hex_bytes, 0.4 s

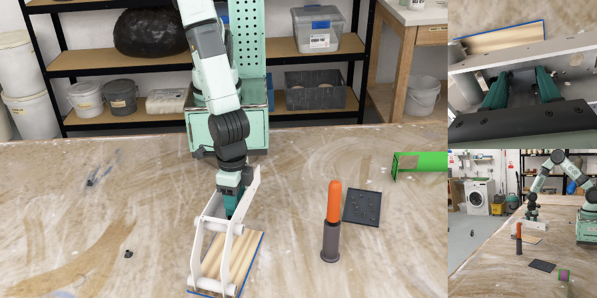R -24 681 810, 0 100 0, 34 0 94, 47. Camera 1579, -4 54 84, 100 8 0

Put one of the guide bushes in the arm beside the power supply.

8067FC71D800800800809
